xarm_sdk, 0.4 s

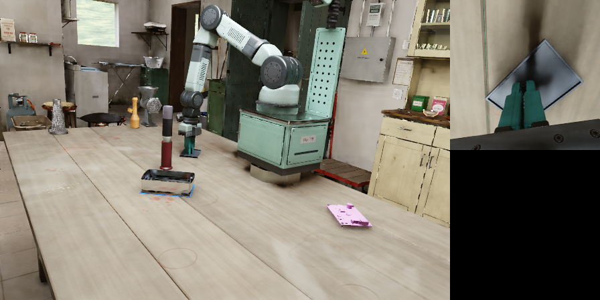R 167 -362 15, 0 0 -100, -96 -28 0, 7. Camera 884 850 420, -58 -77 -27, -81 58 8
arm.set_servo_cartesian([167.5, -362.0, 15.2, -179.9, 0.0, -73.8])
arm.set_gripper_position(63)

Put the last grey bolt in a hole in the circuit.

arm.set_servo_cartesian([167.5, -362.0, 15.3, -179.9, 0.0, -73.8])
